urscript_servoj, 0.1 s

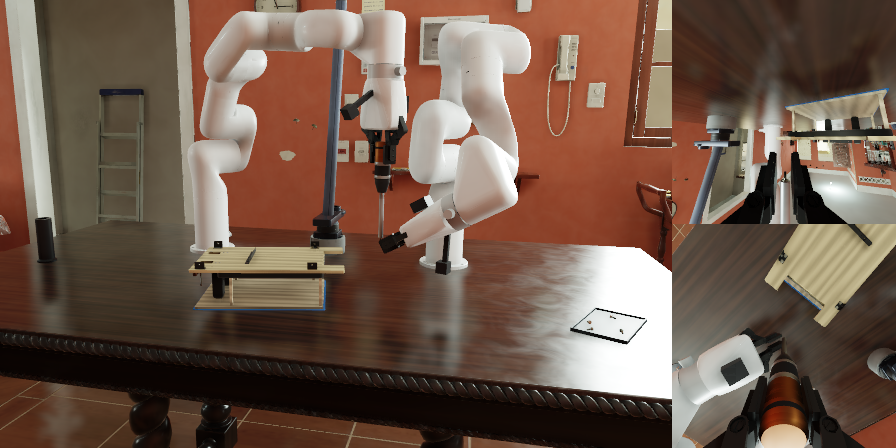R joints 55 25 12 70 -6 85 107, 329 201 310, 1 -1 -100, -64 -76 0, 34. L joints -56 6 42 145 44 76 28, 338 229 117, -29 -81 -50, 94 -34 0, 14. Camera 1505 368 386, -96 -22 -19, -22 97 1
servoj([0.9663, 0.4427, 0.2014, 1.2265, -0.1018, 1.4842, 1.8588]) # right
rq_move(158) # right
servoj([-0.9744, 0.1083, 0.7310, 2.5310, 0.7700, 1.3350, 0.4836]) # left
rq_move(215) # left

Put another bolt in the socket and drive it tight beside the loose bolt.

servoj([0.9468, 0.4149, 0.1973, 1.2227, -0.0894, 1.5081, 1.8429]) # right
rq_move(187) # right
servoj([-0.9952, 0.1011, 0.7022, 2.4911, 0.7253, 1.3796, 0.4912]) # left
rq_move(180) # left
